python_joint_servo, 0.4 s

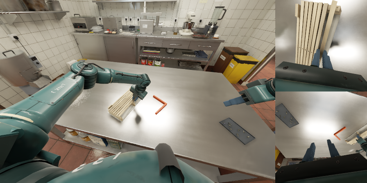R joints 98 77 -86 120 89 -75 19, 446 -296 281, 38 18 -91, -43 90 0, 40. L joints 86 15 -113 66 79 -78 37, 567 157 62, 11 32 -94, -31 -89 -34, 10. Torso joints 389. Base. Head 14 42. Camera 110 20 564, 72 18 -67, 24 -97 0
right.servo_j([1.714, 1.337, -1.504, 2.097, 1.560, -1.317, 0.339])
right.gripper.move(0.040)
left.servo_j([1.497, 0.262, -1.968, 1.155, 1.373, -1.360, 0.646])
left.gripper.move(0.010)
torso.move(0.389)
base.move(0.000, 0.000, 0.000)
head.move(0.247, 0.733)

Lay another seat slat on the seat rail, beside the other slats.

left.servo_j([1.474, 0.262, -1.971, 1.127, 1.361, -1.338, 0.631])
left.gripper.move(0.000)
head.move(0.244, 0.733)
